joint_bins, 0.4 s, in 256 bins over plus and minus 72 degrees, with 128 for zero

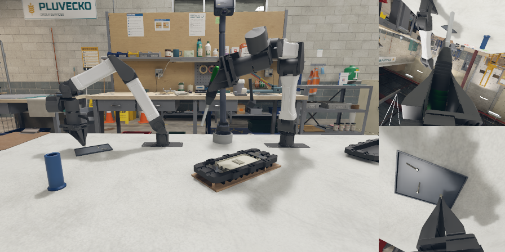R joints -78 28 90 63 89 36, 159 -637 33, 2 2 -100, 91 -41 1, 2. L joints 40 10 83 35 26 -27, 290 -81 281, -31 -91 -27, 95 -29 -12, 35. Camera 1019 -143 312, -97 -3 -22, -3 100 0

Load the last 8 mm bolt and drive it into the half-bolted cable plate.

141 121 131 130 118 137 0 128 128 128 128 128 128 84
